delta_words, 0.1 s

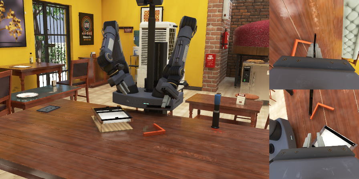R -45 322 1487, 55 83 1, -50 34 -80, 19. L 168 375 1375, -35 78 -53, -63 -61 -48, 4. Base. Camera 535, 0 20 98, 100 -2 0

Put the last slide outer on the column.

R right 13 up 12 near 11 tipaway 2 cw 8 tipright 5 L left 27 up 13 away 9 tipnear 6 cw 7 tipleft 1 close 4 B500500500
